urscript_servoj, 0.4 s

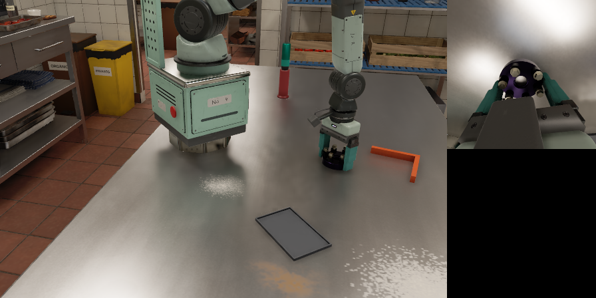R joints 56 56 5 118 -31 8 -22, 249 -340 776, 0 0 -100, 0 -100 0, 83. Camera -540 -1012 1318, 47 76 -46, 85 -53 0
servoj([0.9706, 0.9724, 0.0889, 2.0523, -0.5441, 0.1430, -0.3829])
rq_move(29)

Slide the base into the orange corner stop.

servoj([0.9876, 0.9575, 0.1180, 2.0207, -0.5255, 0.1953, -0.3784])
rq_move(56)
